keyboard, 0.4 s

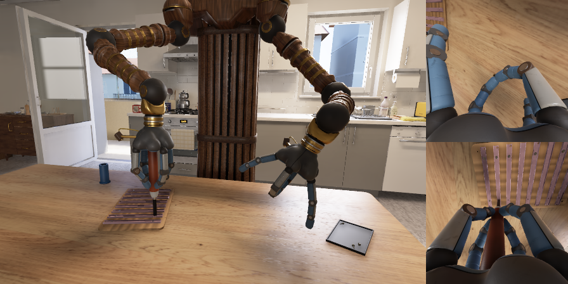R -186 280 725, -2 100 -6, 72 6 69, 21, tips 0 -20 179, 21 -1 178, 1 21 177, -20 2 177. L 187 306 690, -48 87 15, 53 14 84, 0, tips 0 8 162, 126 0 172, 0 -7 162, -127 0 171. Base. Camera 408, 0 20 98, 100 -1 0

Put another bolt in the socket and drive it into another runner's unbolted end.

R> a1 f5 w1 x15 L> a84 r22 w24 i7 q9 j8
